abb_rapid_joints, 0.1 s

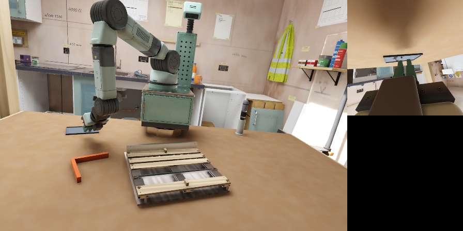R joints 40 62 5 121 -85 53 5, 170 -359 809, -54 -53 -65, 69 -72 1, 11. Camera 1062 -43 1160, -96 8 -27, 5 99 11
MoveAbsJ [40.4,61.9,4.8,121.3,-84.7,52.8,4.9], vmax, fine, tool0;
g_MoveTo 11.1;

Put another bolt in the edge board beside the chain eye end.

MoveAbsJ [41.5,63.2,3.0,121.6,-85.8,51.9,6.5], vmax, fine, tool0;
